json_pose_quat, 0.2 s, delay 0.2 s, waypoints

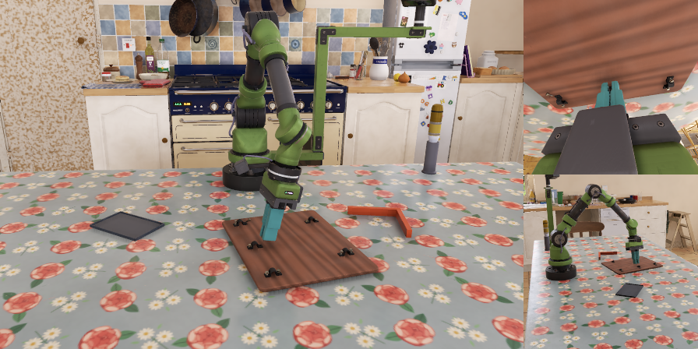R 444 10 38, 5 -22 -97, 98 22 0, 6. Camera 1259 -83 433, -95 9 -31, 9 100 1
{"arm": {"position": [0.444, 0.010, 0.038], "rotation": [0.091, 0.621, 0.775, -0.069], "gripper": 0.006}}

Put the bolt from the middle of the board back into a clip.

{"arm": {"position": [0.446, 0.004, 0.032], "gripper": 0.000}}
